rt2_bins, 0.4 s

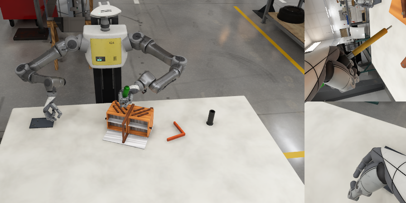R 574 -330 80, 38 54 -75, 33 -84 -44, 1, tips 18 38 123, 19 64 124, 7 47 80, -11 43 71. L 763 77 287, 86 -23 -45, 20 97 -12, 0, tips 23 -65 115, 22 -42 71, 6 -40 72, -10 -39 64. Base. Camera 2077 -5 1333, -78 15 -60, 15 99 5

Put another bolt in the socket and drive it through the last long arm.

0 85 73 109 81 153 90 253 128 128 128 128 128 128 128 128 128 128 128 128 94 184 143 141 87 102 255 128 128 128 128 128 128 128 128 128 128 128 128 128 128 128
